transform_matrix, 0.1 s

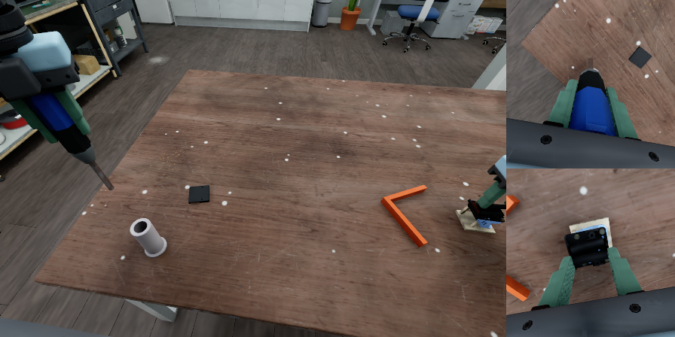R 552 -480 847, 0 -8 -100, 0 -100 8, 42. L 441 330 1047, 0 0 -100, 58 -81 0, 33. Base. Head 8 48. Camera 207 11 1264, 66 9 -74, 14 -99 0
right matrix: 1.000 0.003 0.003 0.552 0.003 -0.997 -0.080 -0.480 0.002 0.080 -0.997 0.847; gripper: 0.042
left matrix: 0.811 0.585 0.000 0.441 0.585 -0.811 0.003 0.330 0.002 -0.002 -1.000 1.047; gripper: 0.033
base: 0.000 0.000 0.000
head: 0.138 0.839

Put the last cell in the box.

right matrix: 1.000 -0.020 0.002 0.555 -0.020 -0.999 -0.026 -0.480 0.003 0.026 -1.000 0.843; gripper: 0.032
left matrix: 0.811 0.584 0.001 0.441 0.584 -0.811 0.003 0.330 0.002 -0.002 -1.000 1.048; gripper: 0.000
